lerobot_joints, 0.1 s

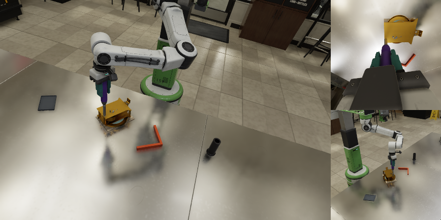R joints -39 72 86 96 -72 -96 56, 790 -94 236, 0 0 -100, -92 38 0, 30. Torso joints 505. Base. Camera 1430 282 846, -73 -10 -68, -29 94 17
{"j1.pos": -38.8, "j2.pos": 72.3, "j3.pos": 85.6, "j4.pos": 96.4, "j5.pos": -72.4, "j6.pos": -96.3, "j7.pos": 56.4, "grip.pos": 31, "t1.pos": 505.0, "forward.pos": 0.0, "left.pos": 0.0, "turn_left.pos": 0.0}

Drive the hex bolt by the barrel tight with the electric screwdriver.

{"j1.pos": -38.8, "j2.pos": 72.1, "j3.pos": 86.0, "j4.pos": 96.2, "j5.pos": -71.7, "j6.pos": -96.0, "j7.pos": 56.5, "grip.pos": 0, "t1.pos": 504.7, "forward.pos": 0.0, "left.pos": 0.0, "turn_left.pos": 0.0}
